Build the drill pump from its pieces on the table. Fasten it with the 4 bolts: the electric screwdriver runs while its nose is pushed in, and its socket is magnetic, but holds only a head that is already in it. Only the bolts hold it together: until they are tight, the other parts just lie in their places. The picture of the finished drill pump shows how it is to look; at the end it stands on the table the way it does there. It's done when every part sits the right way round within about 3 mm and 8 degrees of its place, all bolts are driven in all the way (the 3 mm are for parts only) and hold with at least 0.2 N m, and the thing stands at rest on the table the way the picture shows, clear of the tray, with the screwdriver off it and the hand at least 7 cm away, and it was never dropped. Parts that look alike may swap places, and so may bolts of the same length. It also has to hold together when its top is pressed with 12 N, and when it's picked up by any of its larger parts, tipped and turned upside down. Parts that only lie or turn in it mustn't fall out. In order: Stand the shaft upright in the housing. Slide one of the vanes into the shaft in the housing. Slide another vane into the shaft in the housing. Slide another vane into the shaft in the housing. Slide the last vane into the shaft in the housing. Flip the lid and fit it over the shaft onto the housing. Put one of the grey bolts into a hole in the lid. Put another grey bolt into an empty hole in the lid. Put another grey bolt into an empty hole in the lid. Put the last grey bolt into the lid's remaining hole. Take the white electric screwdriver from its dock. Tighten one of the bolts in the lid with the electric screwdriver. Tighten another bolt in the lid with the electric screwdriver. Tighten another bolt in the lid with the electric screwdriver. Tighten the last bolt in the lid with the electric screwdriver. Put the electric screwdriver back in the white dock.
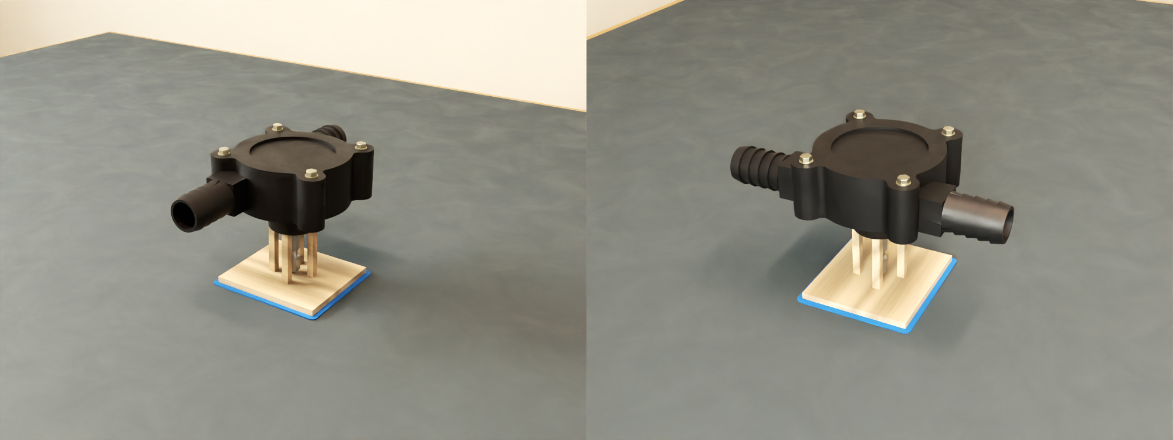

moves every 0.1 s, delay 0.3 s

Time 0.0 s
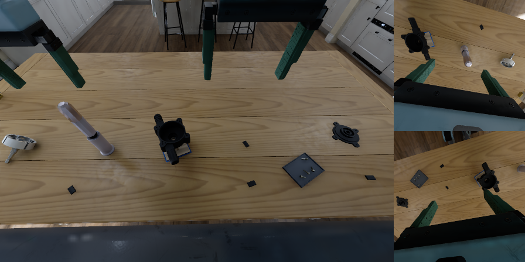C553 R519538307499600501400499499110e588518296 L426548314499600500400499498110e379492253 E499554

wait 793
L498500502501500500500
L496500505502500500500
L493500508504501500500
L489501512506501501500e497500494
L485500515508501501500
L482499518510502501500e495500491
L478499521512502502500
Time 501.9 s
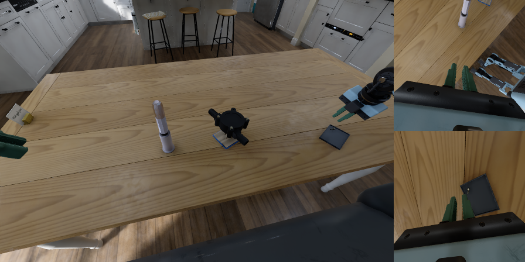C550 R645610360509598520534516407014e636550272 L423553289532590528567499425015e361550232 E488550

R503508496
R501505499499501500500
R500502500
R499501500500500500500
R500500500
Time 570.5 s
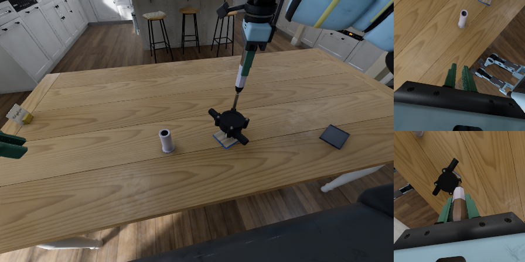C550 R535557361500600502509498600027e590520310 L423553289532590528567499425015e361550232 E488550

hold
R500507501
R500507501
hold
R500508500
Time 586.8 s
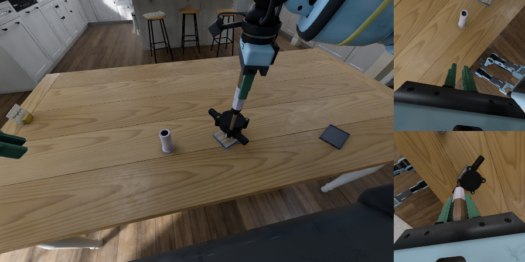C550 R529558336500600502509498600027e598521307 L423553289532590528567499425015e361550232 E488550

R500485500
R500489499
R500495500
R500498501
hold
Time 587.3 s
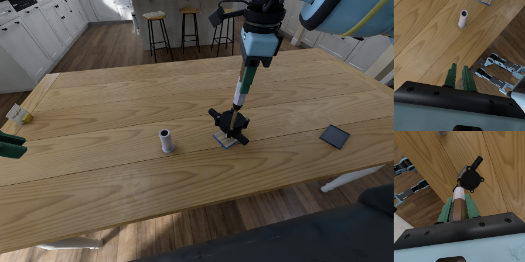C550 R529554336500600502509498600027e597519306 L423553289532590528567499425015e361550232 E488550

hold
R500499499
hold
R500499500
hold
hold
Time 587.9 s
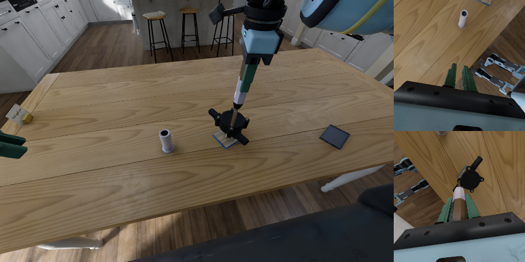C550 R529553336500600502509498600027e597519306 L423553289532590528567499425015e361550232 E488550

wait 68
R497498500
R492497499
R482496499
R472494499
R463493499
R457492499
R454493499e458490506
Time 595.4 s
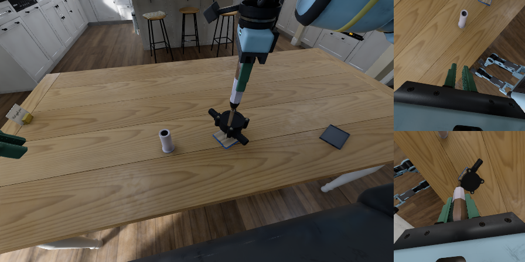C550 R523552336500600501509499600027e590518309 L423553289532590528567499425015e361550232 E488550

R453495499
R453501499
R453505499
R455511499
R457513499
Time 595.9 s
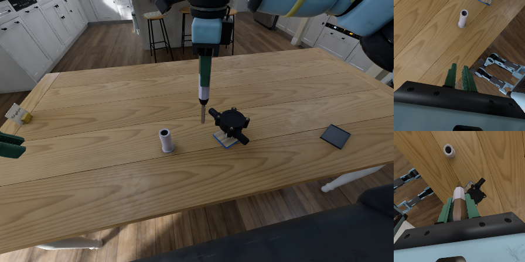C550 R506551333501600501509499600027e576515309 L428554286532590528567499425015e365551230 E488550

R462513499
R469510500
R479507500
R488505500
R495503500
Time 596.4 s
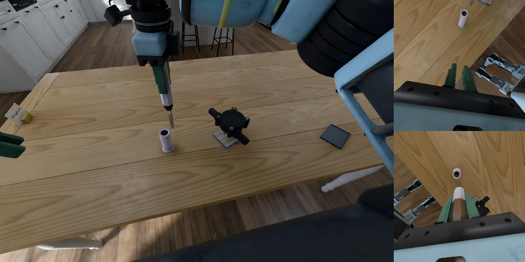C550 R482556332500600501509499600027e553517309 L428554286532590528567499425015e365551230 E488550

hold
hold
hold
hold
hold
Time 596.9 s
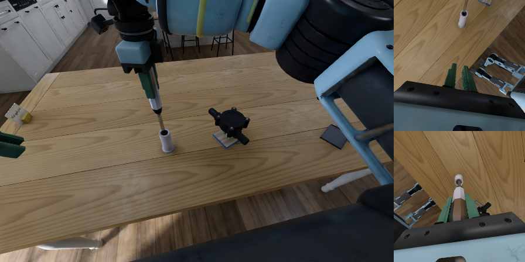C550 R475559332500600502509498600027e547518308 L428554286532590528567499425015e365551230 E488550

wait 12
R500500500
R500503500
R501506499
R502508498
R502510498
R501512498
R500514499
R500516499
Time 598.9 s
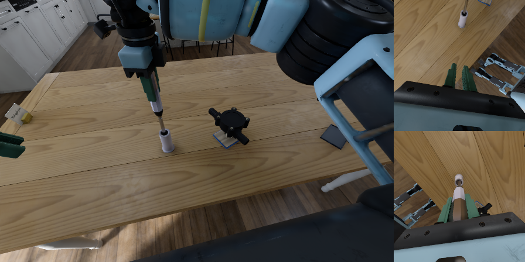C550 R476562332500600502509498600027e548520308 L428554286532590528567499425015e365551230 E488550

R500519499
R500521499e503507502
R501522500
R500521500
R500519500
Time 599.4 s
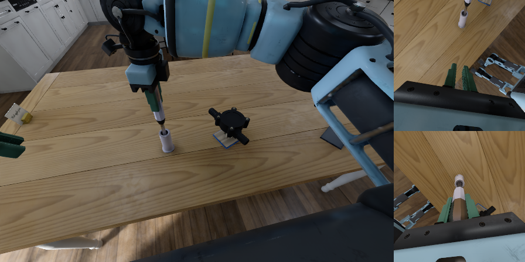C550 R476571331500600502509498600027e549524310 L428554286532590528567499425015e365551230 E488550

R500516500
R500512500
R500507500
R500503500
R500502499
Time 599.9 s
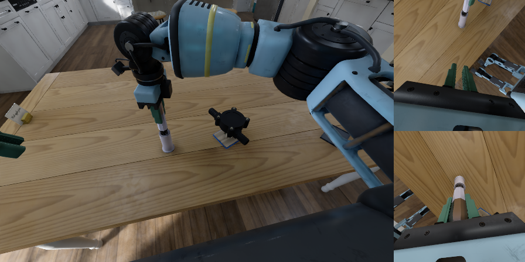C550 R476583331500600502509498600027e550530311 L428554286532590528567499425015e365551230 E488550

hold
hold
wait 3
R500501499499500500523
hold
R500500499
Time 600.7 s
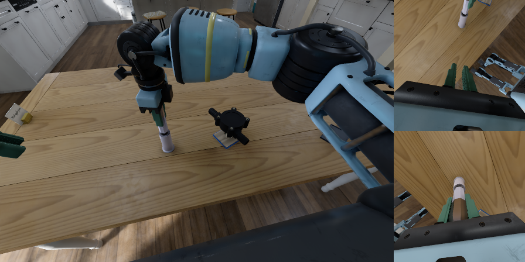C550 R476585331500600502509498600027e550531311 L428554286532590528567499425015e365551230 E488550

hold
hold
hold
R502500500
R505499500
R510497499
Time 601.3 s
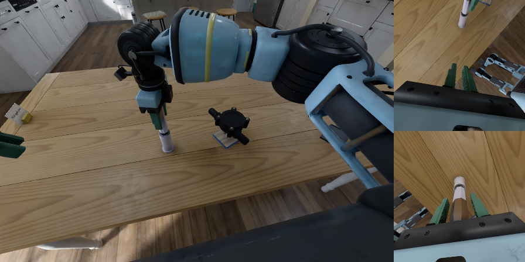C550 R476585331500600501509499600050e550531311 L428554286532590528567499425015e365551230 E488550

R515495499
R519495499
R520495499
R517495499
R512496499
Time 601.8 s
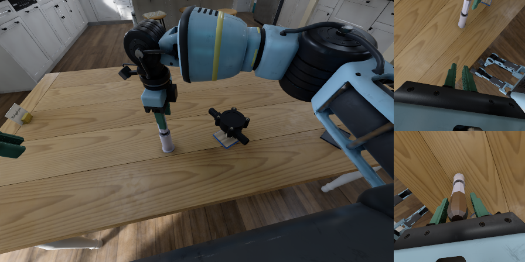C550 R480584331500600502509498600050e555530312 L428554286532590528567499425015e365551230 E488550

R507497499
hold
hold
hold
hold
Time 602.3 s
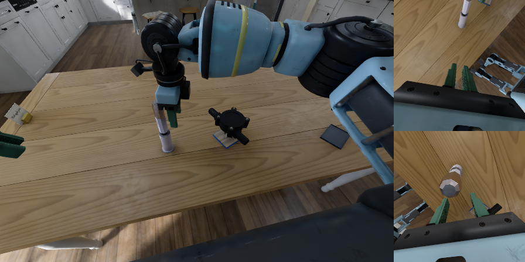C550 R488581330500600502509498600050e563529313 L428554286532590528567499425015e365551230 E488550

hold
hold
hold
hold
hold
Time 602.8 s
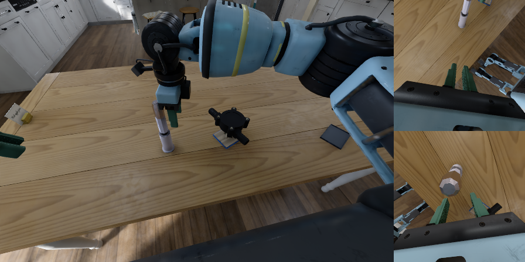C550 R488581330500600501509499600050e563529313 L428554286532590528567499425015e365551230 E488550

hold
hold
hold
hold
hold
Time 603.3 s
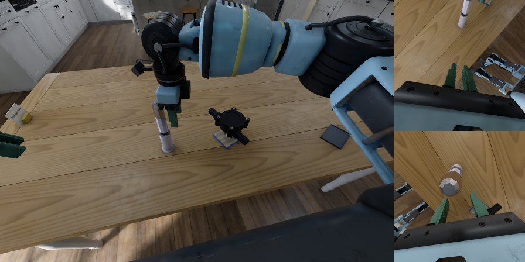C550 R488581330500600501509499600050e563529313 L428554286532590528567499425015e365551230 E488550

done
